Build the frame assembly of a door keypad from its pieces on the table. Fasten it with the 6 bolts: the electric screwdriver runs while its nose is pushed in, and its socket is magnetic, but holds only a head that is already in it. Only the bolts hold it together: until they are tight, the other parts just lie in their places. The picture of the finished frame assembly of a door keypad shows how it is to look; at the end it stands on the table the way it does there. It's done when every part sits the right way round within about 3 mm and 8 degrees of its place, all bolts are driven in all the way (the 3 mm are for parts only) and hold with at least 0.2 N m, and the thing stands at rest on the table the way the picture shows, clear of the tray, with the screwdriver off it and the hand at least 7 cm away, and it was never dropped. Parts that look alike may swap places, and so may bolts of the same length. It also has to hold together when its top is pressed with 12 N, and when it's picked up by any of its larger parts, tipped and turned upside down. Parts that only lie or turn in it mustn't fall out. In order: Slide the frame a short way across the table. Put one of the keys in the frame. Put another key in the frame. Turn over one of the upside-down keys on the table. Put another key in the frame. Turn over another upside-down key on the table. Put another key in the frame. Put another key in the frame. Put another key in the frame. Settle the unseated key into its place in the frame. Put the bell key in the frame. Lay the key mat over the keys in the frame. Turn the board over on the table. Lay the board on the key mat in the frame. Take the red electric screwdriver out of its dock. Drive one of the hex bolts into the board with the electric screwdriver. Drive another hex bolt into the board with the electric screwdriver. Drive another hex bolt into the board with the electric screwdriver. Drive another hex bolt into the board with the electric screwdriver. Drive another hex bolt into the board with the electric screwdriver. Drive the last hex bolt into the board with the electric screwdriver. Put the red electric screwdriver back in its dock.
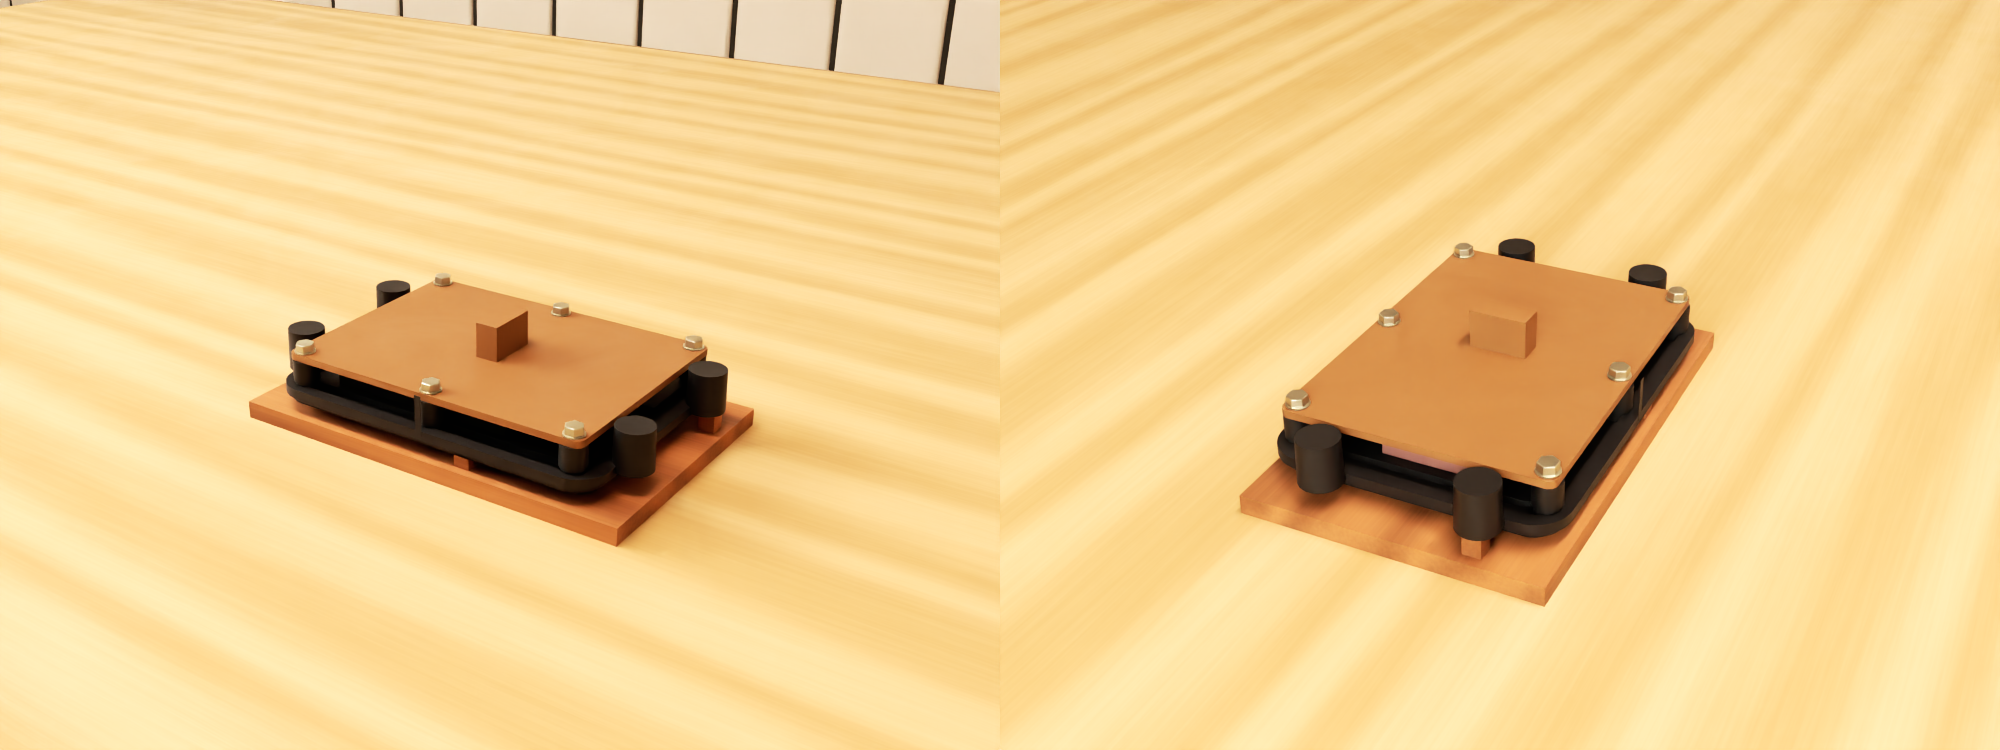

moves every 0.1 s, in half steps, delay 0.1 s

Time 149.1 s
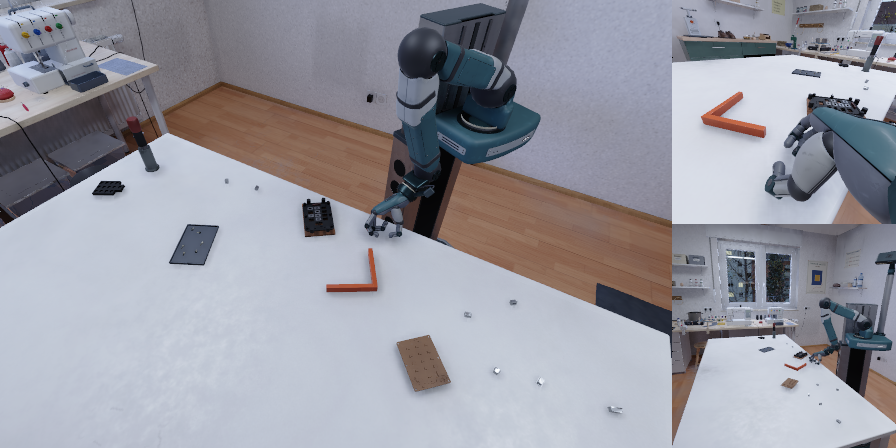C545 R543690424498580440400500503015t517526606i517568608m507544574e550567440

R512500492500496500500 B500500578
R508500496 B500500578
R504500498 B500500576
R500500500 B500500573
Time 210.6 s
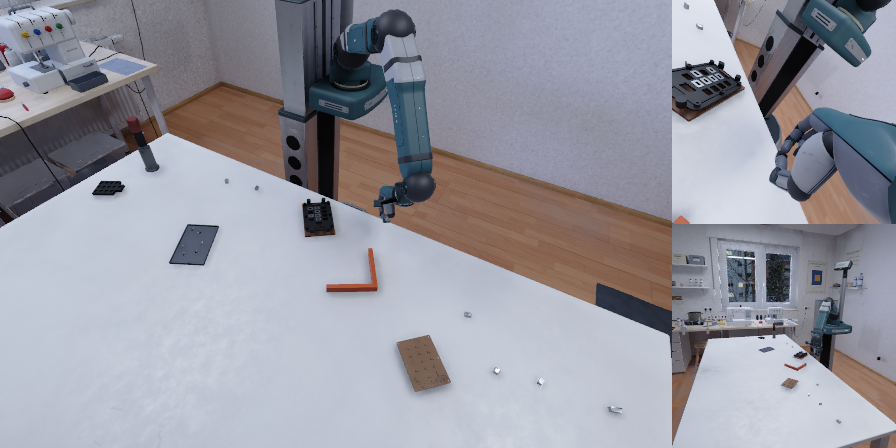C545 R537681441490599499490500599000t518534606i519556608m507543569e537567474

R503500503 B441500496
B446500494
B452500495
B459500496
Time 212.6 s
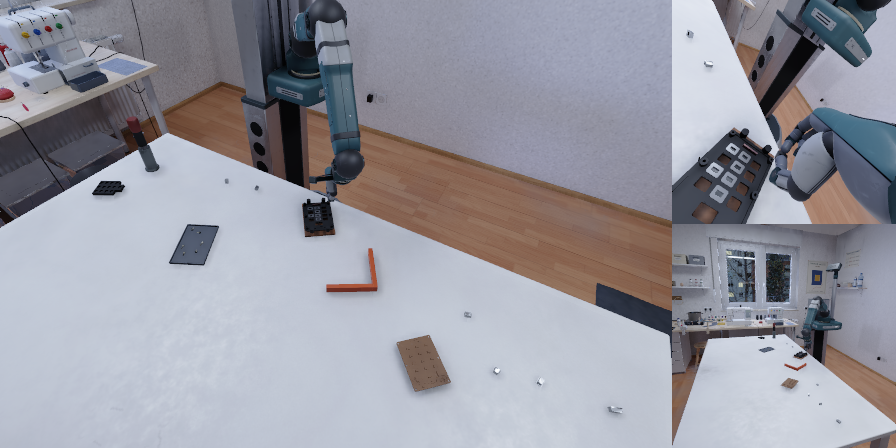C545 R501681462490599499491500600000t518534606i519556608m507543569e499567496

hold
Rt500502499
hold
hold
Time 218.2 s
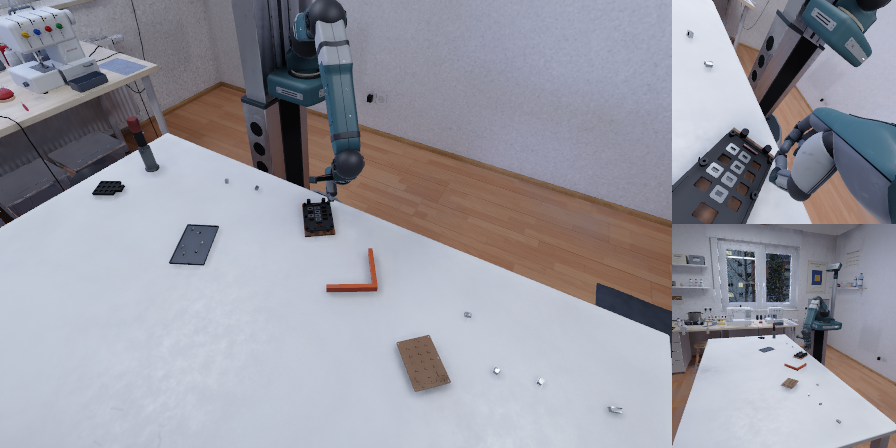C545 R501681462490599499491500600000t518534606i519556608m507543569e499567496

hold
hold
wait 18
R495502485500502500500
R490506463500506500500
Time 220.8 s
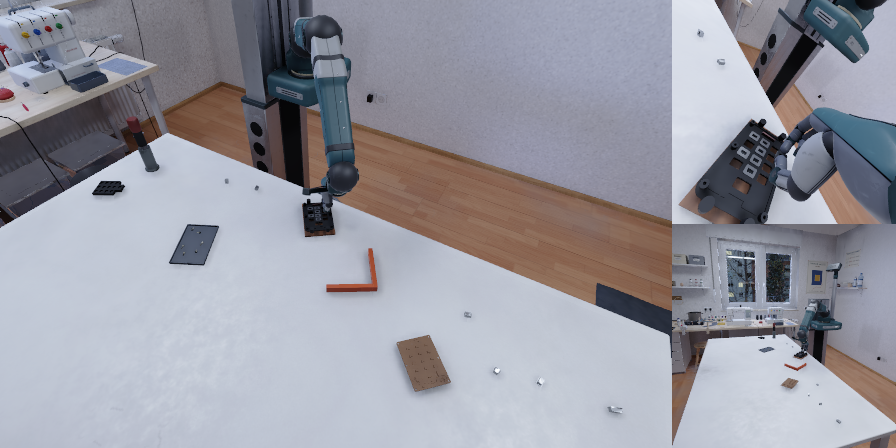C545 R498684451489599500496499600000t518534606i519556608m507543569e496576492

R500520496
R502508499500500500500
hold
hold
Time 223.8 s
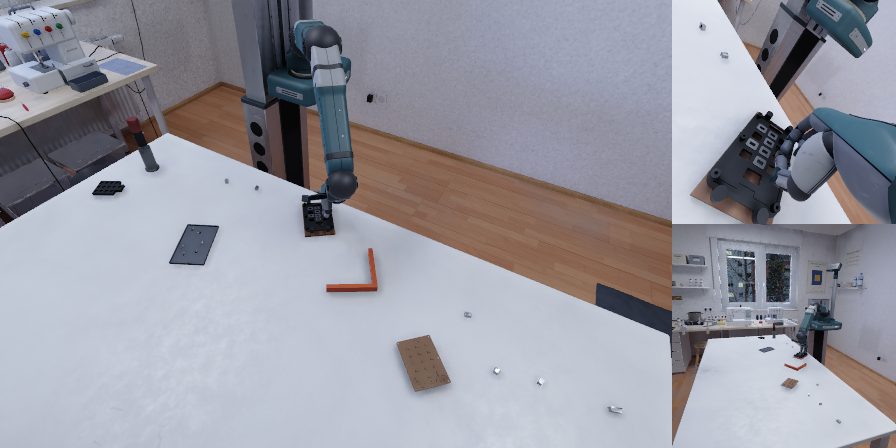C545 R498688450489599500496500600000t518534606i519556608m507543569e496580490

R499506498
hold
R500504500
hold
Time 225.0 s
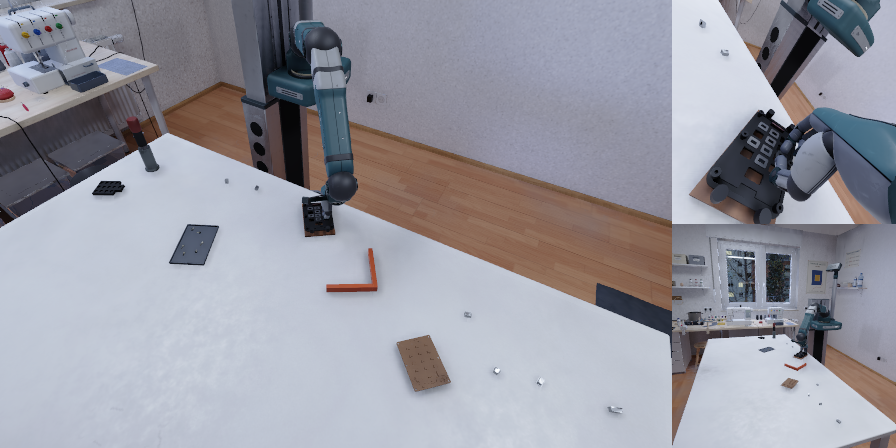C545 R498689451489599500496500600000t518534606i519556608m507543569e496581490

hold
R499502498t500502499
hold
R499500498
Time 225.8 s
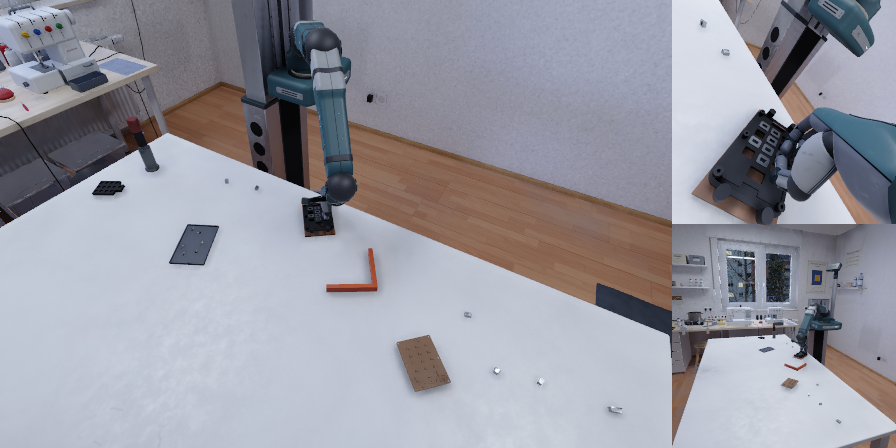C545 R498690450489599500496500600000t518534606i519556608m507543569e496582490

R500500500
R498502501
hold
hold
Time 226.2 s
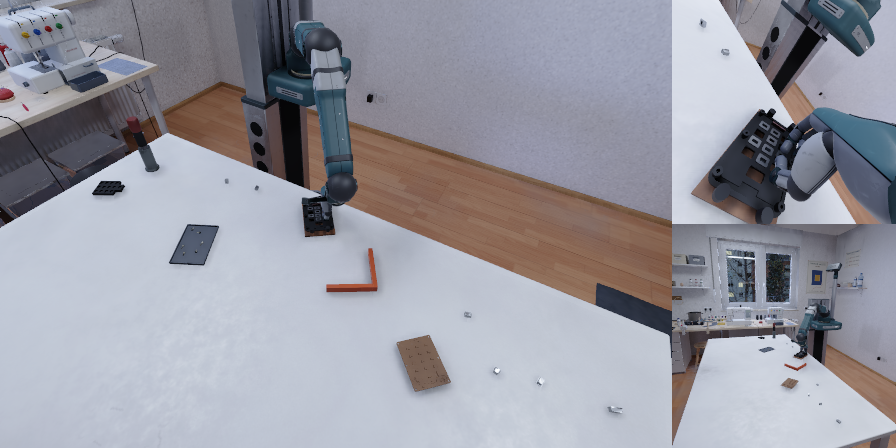C545 R498690450489599500496500600000t518534606i519556608m507543569e496582490

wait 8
R500502500
R499502498
hold
R500500500
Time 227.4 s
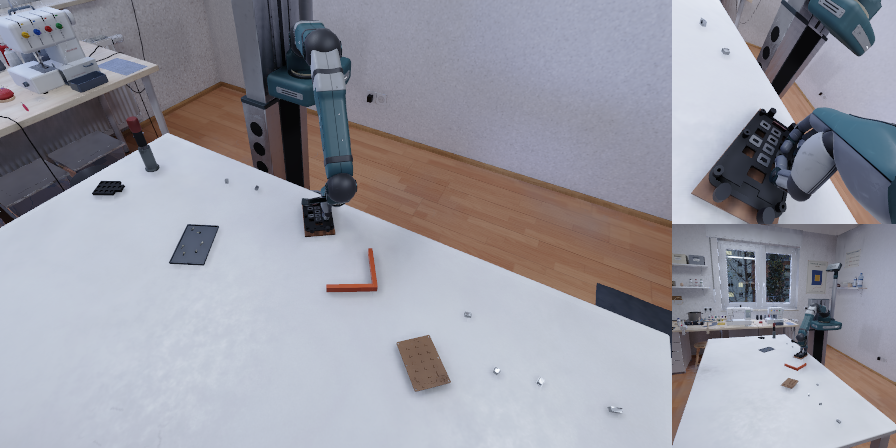C545 R498690450489599500496500600000t518534606i519556608m507543569e496583490

hold
R503500501
hold
R501500502
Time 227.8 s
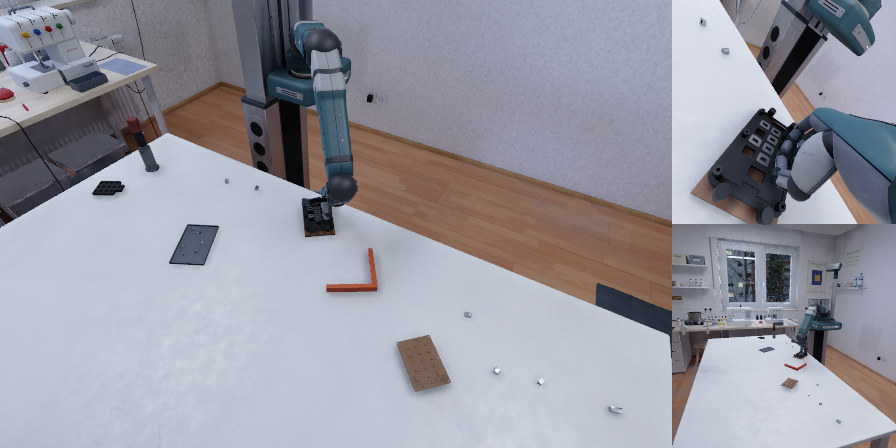C545 R498690450489599500496500600000t518534606i519556608m507543569e496583490

R498500501
R498500501
R498500501
hold
R499500498
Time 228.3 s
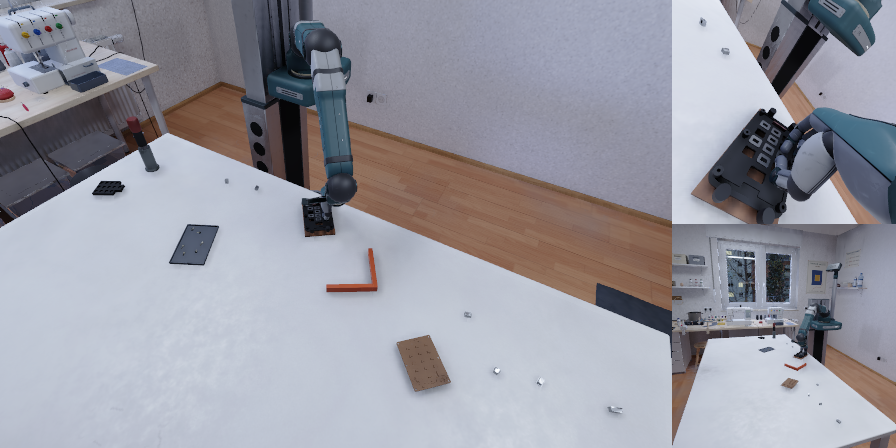C545 R498690450489599500496500600000t518534606i519556608m507543569e496582490

hold
hold
R502502499
R503502501
R501502502
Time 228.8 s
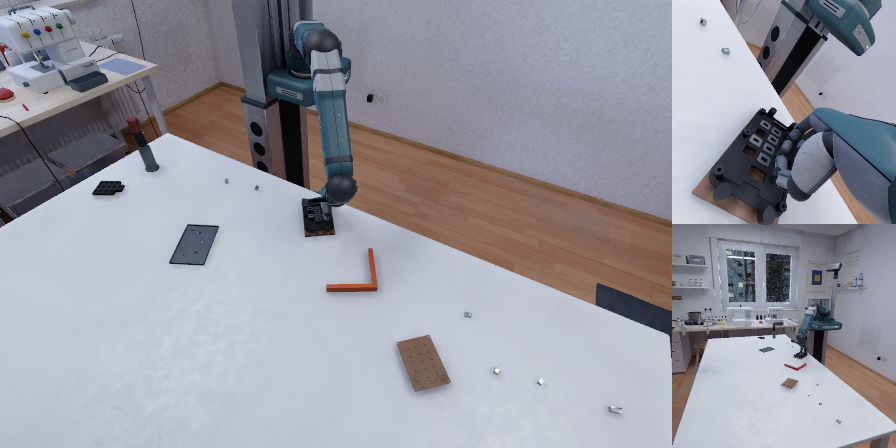C545 R498691450489599500496500600000t518534606i519556608m507543569e496583490

hold
R498500501
Rt500501500i500499500
Rt500499500i500501500
Rt500497500i500503500
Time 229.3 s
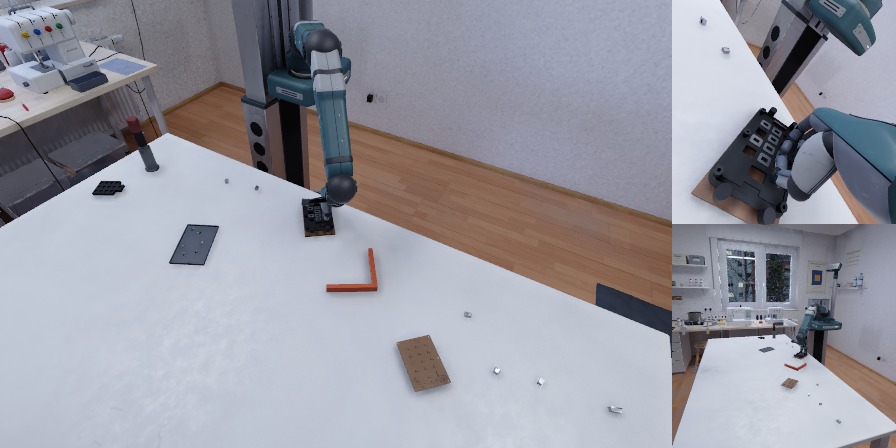C545 R498691450489599500496500600000t517534607i519556608m507543569e496583490

Rt500495500i499505500
Rt500498500i499506500m500500501
Rm500500503
Rm500500502
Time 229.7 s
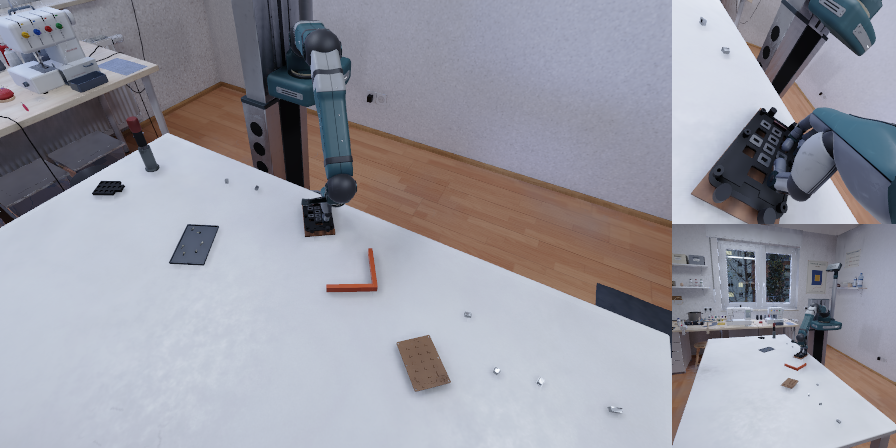C545 R498691450489599500496500600007t517530607i518561608m507543569e496583490

Rm500500504
Rm500500502
Rm500500502
Rm500500502
Ri500500499
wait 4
R500498500t500505500i500495500
R502496499
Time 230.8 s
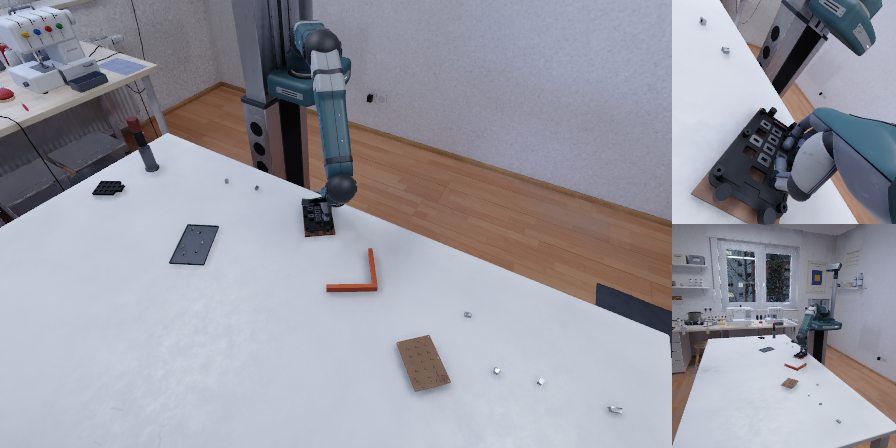C545 R498691450489599500496500600007t517531606i518563608m507543574e496583490

R504496498
Rt500502500i500497500
R502498499
Rt500501500i500498500
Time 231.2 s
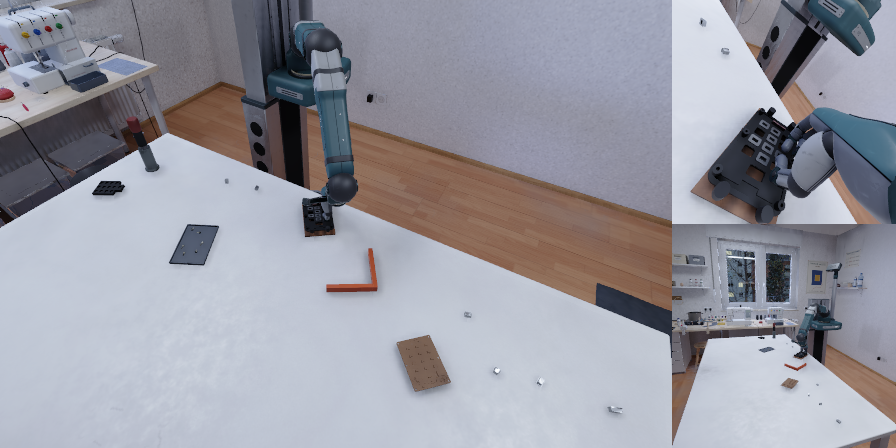C545 R498690450489599500496500600000t518536607i518558608m507543574e496583490

R500500500t500499499i500498499m500501499
R500502500t500500499i500497499m500500497
R500504500t500501499m500500497
Ri500498499m500500497
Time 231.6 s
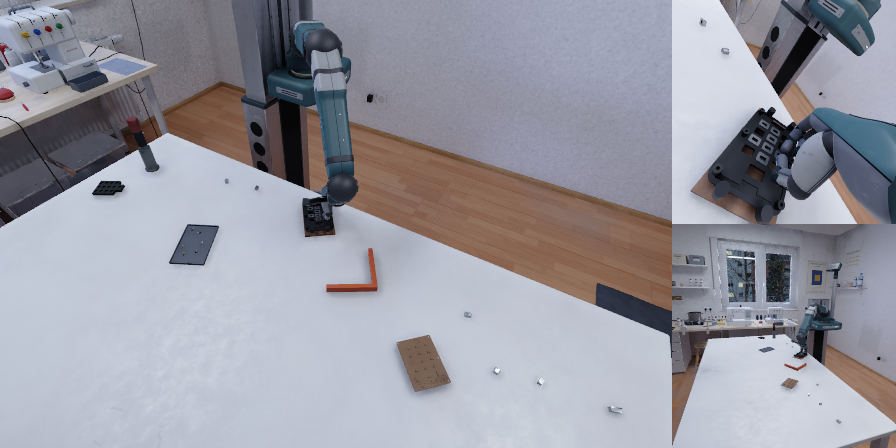C545 R499690450489599500496500600000t517536606i519556607m507543573e496583490

R500502500m500500497
Rt500501501i500502501m499500502
Rm499500502
hold
Rm500500502
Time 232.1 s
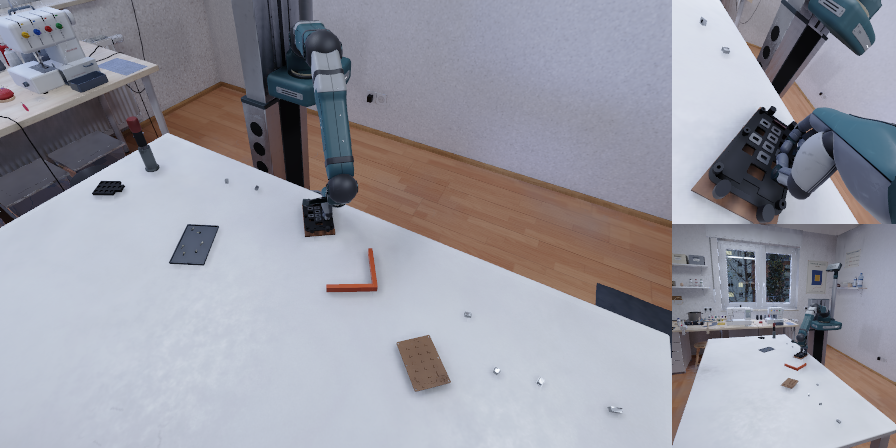C545 R499691450489599500496500600000t518538606i519556608m506543572e496583490

hold
hold
hold
hold
hold
Rt500499501
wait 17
Rt500499501
hold
hold
hold
hold
hold
hold
hold
hold
hold
hold
hold
hold
Rt500498501
hold
hold
hold
hold
hold
hold
hold
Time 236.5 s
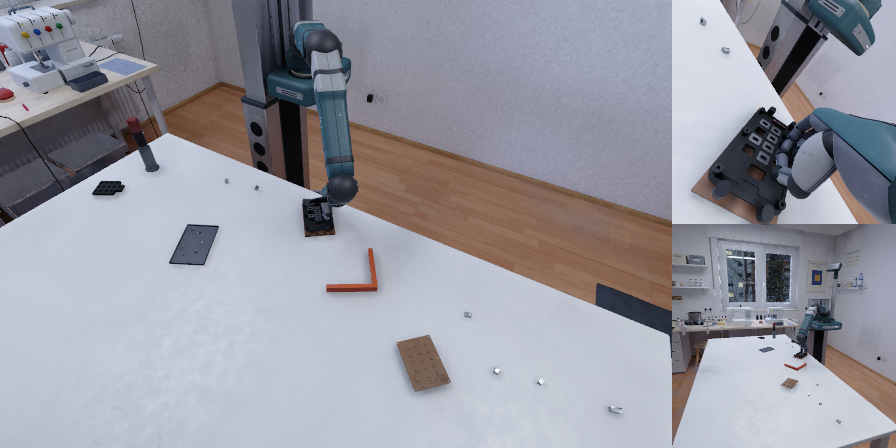C545 R498691450489599500496500600000t518537606i519556608m506543574e496583490

hold
hold
Rt500499501
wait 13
Rt500500501
hold
hold
hold
hold
hold
Rt500499500
hold
hold
hold
hold
hold
hold
hold
hold
hold
hold
hold
Rt500501500
Rt500501500
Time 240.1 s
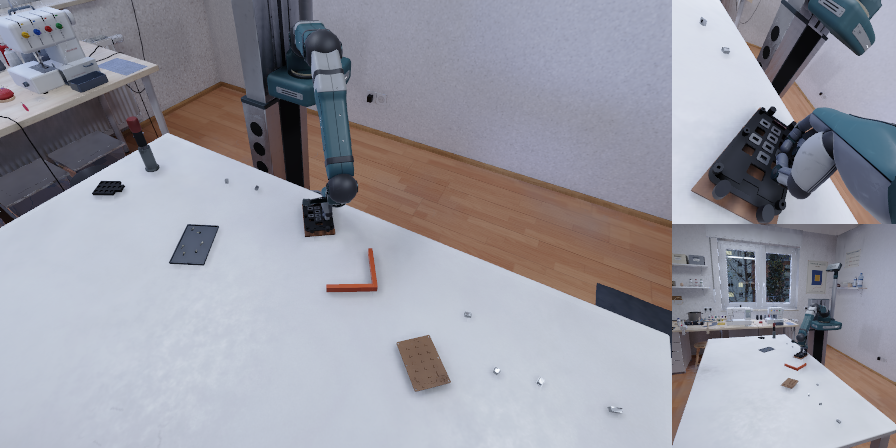C545 R498691450489599500496500600000t518538606i519556608m506543574e496583490

Rt500501500
Rt500499500
Rt500499500
hold
hold
Ri499500500
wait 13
Ri500501501
hold
hold
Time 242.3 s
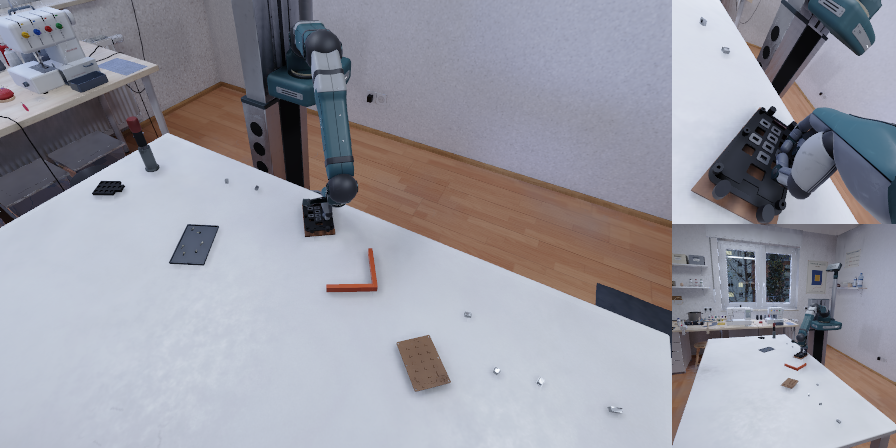C545 R499691450489599500496500600000t518538606i519556608m506543574e496583490

hold
hold
hold
Ri499500500
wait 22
Rt500498501i499502501
R500490500t500495500i498507500
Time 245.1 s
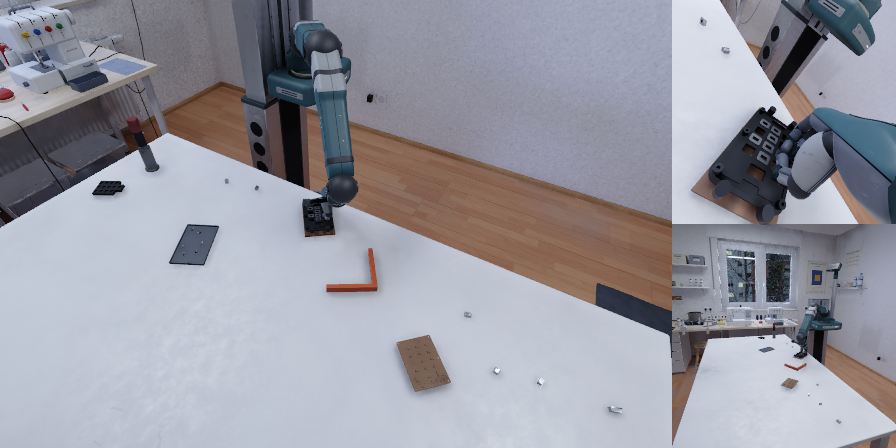C545 R499691450489599500496500600000t518538606i519556608m506543574e496583490

R501474502t500496501i499506501
R495460502496504502500t500491500i499511499
R486452504494512505500t499491501i499507500
R480454505490520511500t500493500
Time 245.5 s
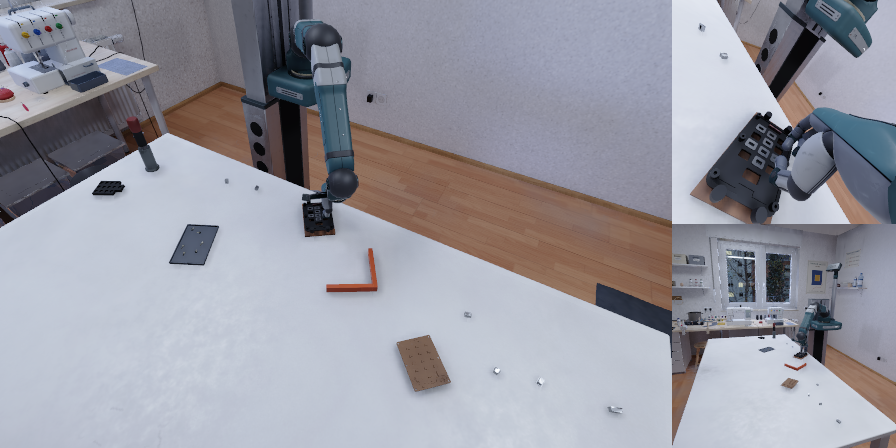C545 R498686450488599499497501600006t518533607i518563608m506543574e496578491

R476460504488526512500i500501500
R473474503486528513500
R472488501486530513500
R474496501486532513500
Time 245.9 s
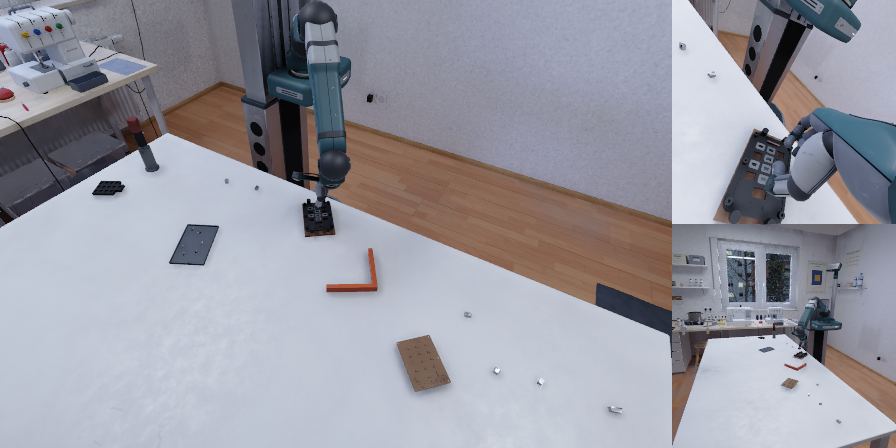C545 R493677451479597492515511598015t517526607i517568608m506543574e493568494

R473500499486532513500
R473500499486532513500
R471500500486532513500
R472500501487532510500
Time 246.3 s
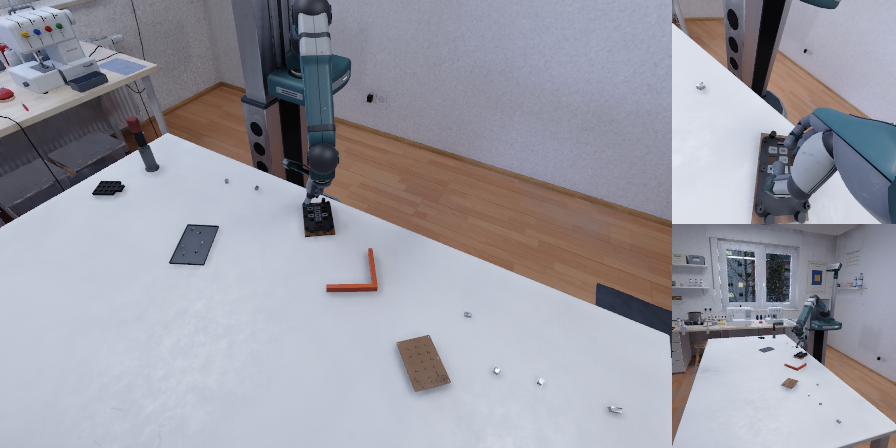C545 R486677450467594488536524590015t518526607i517568608m506543574e489564496

R472500501487532510500
R470500502487532510500
R470502502486532508500
R473502503486532508500
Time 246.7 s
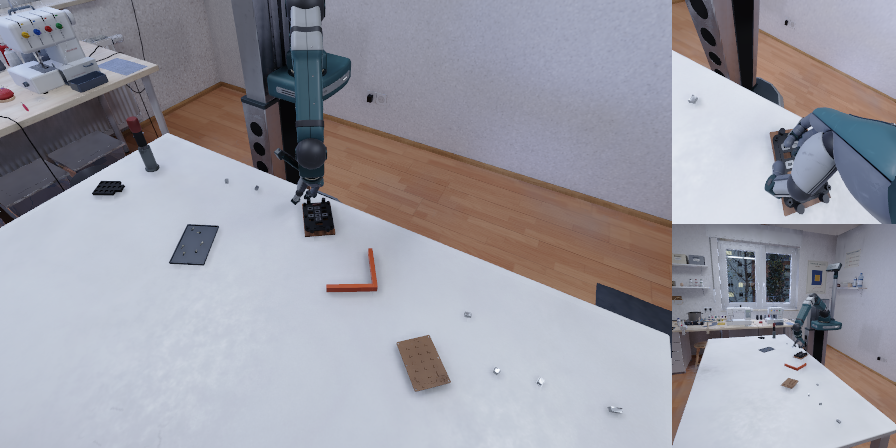C545 R479677451457589489554536576015t518526607i517568608m506543574e485560497

R473500503488534508500
R475498502488534508500
R473500503488532508500
R474500505488532508500
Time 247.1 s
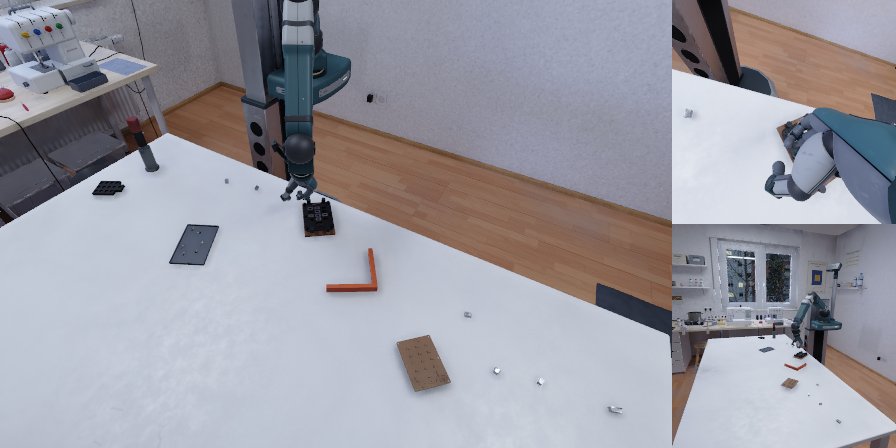C545 R473677451448585492569547556015t518526607i517568608m506543574e482557499

R474498505487534506500
R474498505487534506500
R474500505489534505500
R473500503489534505500
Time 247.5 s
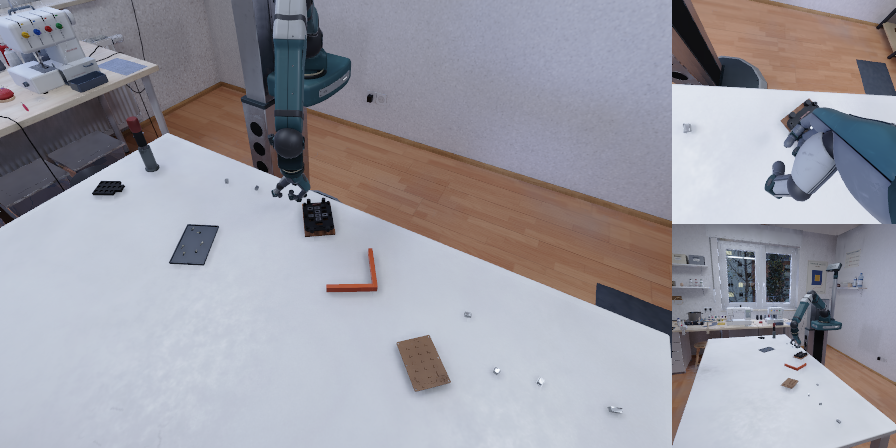C545 R467677453443582498577555532015t518526607i517568608m506543574e478554501

R475500502487534506500
R475500507488534503500
R473500508488534503500
R473500508488534503500
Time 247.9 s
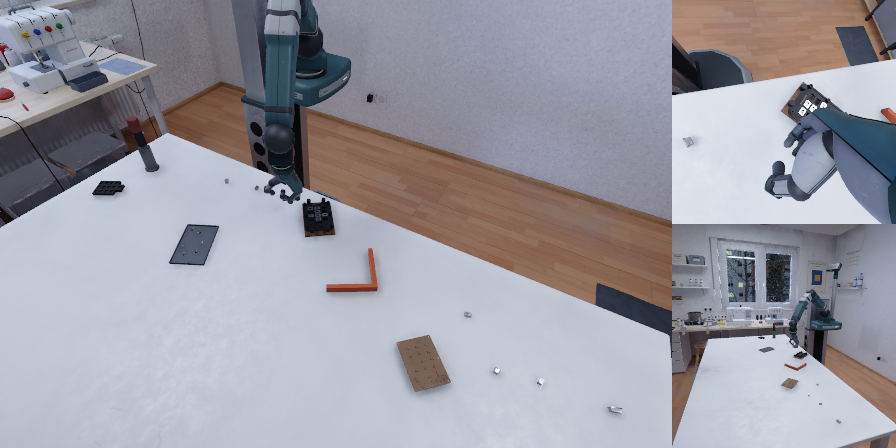C545 R461677454441580507580559506015t518526607i517568608m506543574e474552503

R473498508488534503500
R474498510488534503500
R474498510487534501500
R475498509487534501500
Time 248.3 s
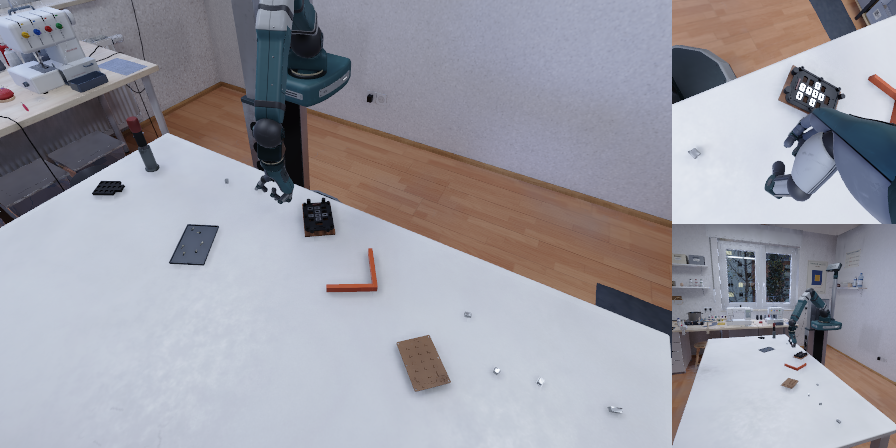C545 R455677456442580515577560480015t518526607i517568608m506543574e471549506

R475500509489534500500
R475500509489534500500
R475500509487534501500
R476500511487534499500
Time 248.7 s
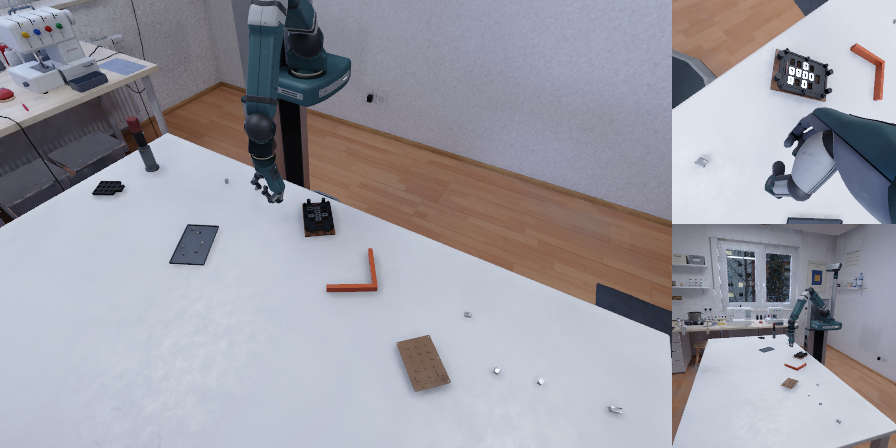C545 R450676458446581523568558455015t518526607i517568608m506543574e467547508

R476500511487534499500
R476500511488534499500
R474500511488534499500
R474500511487534499500
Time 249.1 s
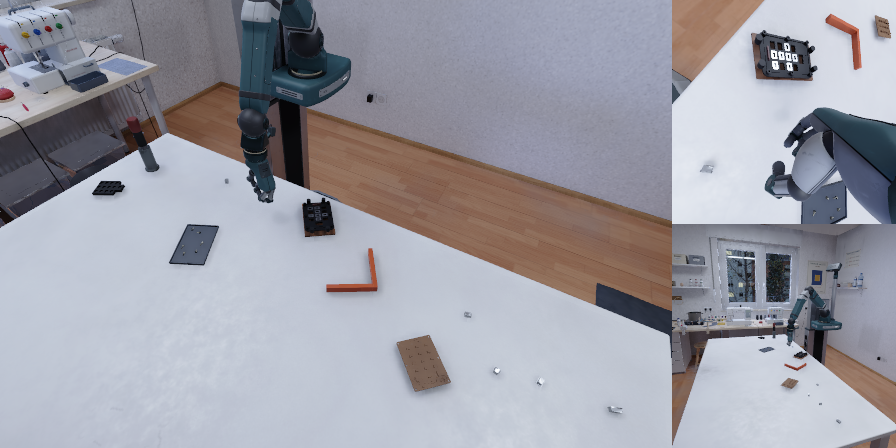C545 R445677461454584528554552434015t518526607i517568608m506543574e464545511

R474498511486534498500
R474498511486534498500
R477498512488532497500
R477498512488532497500
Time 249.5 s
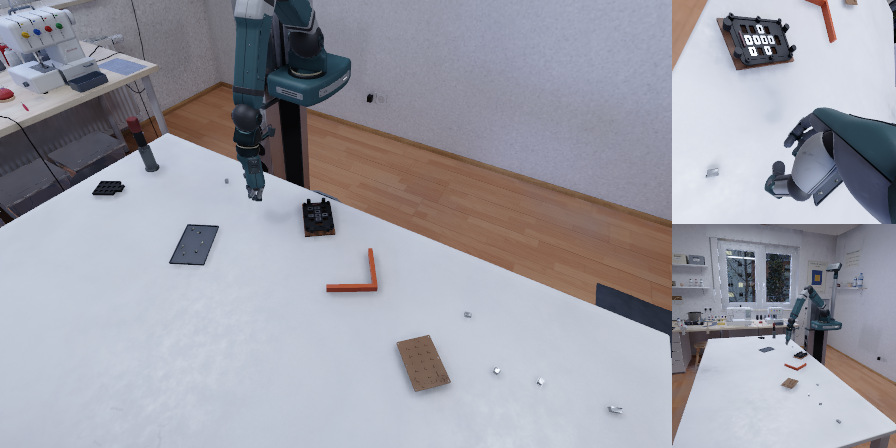C545 R440677463463588531535544417015t518526607i517568608m506543574e461543514

R474500511486534498500
R474500511485534496500
R475500513485532496500
R476500515485532496500
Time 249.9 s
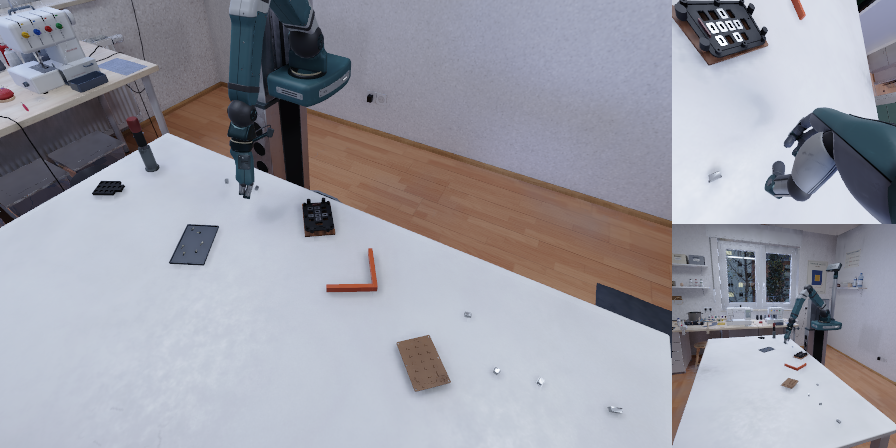C545 R435677466473592529513534407015t518526607i517568608m506543574e458541517

R476500515485532496500
R474500516485532496500
R474500516485532496500
R477500517484532494500
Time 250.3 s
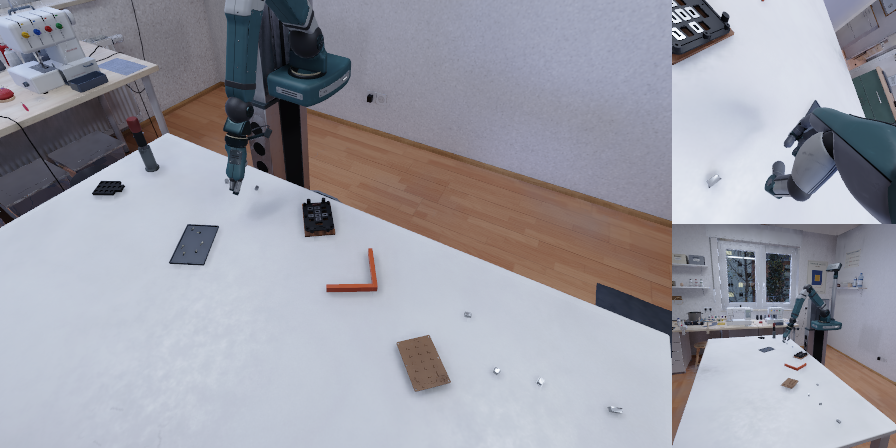C545 R430677469483596524490523403015t518526607i517568608m506543574e455540519

R477498517482532495500
R476498515482532495500
R476500515482532495500
R477502517482530495500
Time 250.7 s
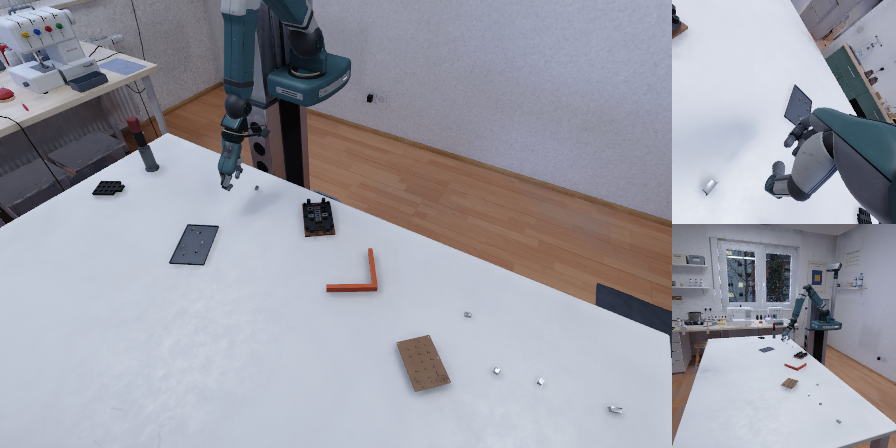C545 R426677472493599514467511406015t518526607i517568608m506543574e452540521

R478504519484530494500
R475524518484528494500
R473554514489522496500
R474564510495514498500
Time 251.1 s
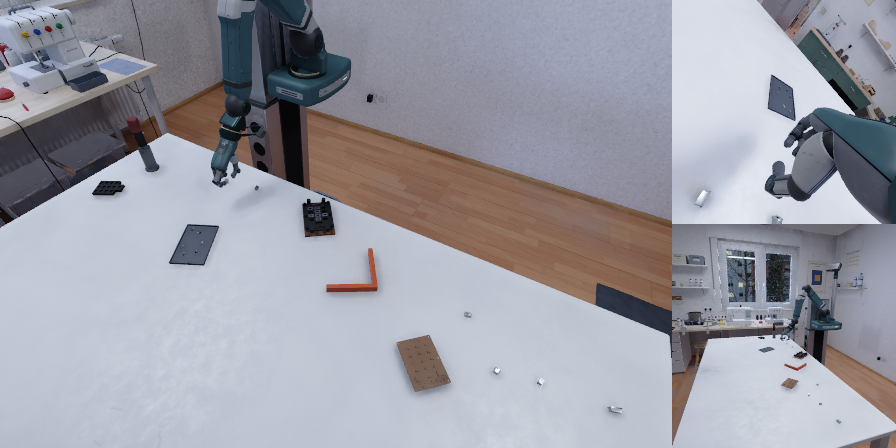C545 R421679475499600502447502415015t518526607i517568608m506543574e448542522

R479554507498506501500
R488532508
R495512504
hold
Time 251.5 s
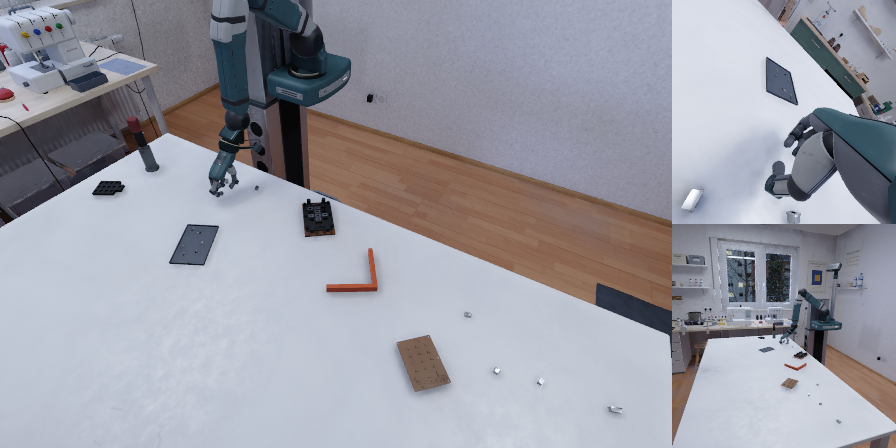C545 R417690476500600500441500419015t518526607i517568608m506543574e441551516

R500500500
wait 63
R503498503
R515492515
R528484529
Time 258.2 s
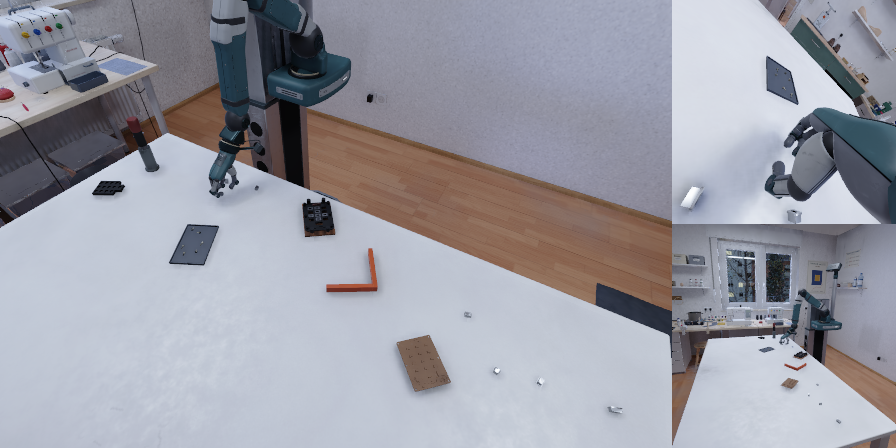C545 R417690476500600500442500419015t518526607i517568608m506543574e441551516

R532482532500498500500
R527486525
R515492513
hold
